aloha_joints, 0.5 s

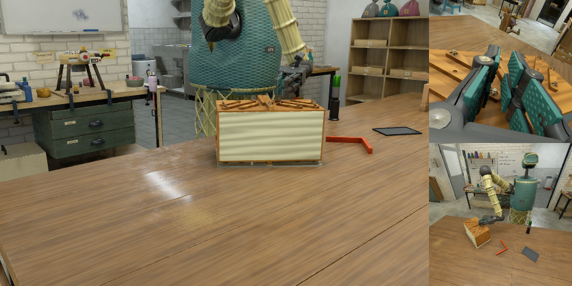R joints 128 19 15 123 53 98 160, 701 -402 219, 49 -86 -15, -87 -49 3, 14. Torso joints 627. Base. Camera 1552 -1230 387, -79 54 -29, 56 83 -1
[2.227, 0.340, 0.268, 2.148, 0.933, 1.705, 2.785, 0.12, 0.627, 0.000, 0.000, 0.000]

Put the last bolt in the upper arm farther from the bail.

[2.340, 0.383, 0.256, 2.291, 0.636, 1.454, 2.708, 0.16, 0.627, 0.000, 0.000, 0.000]
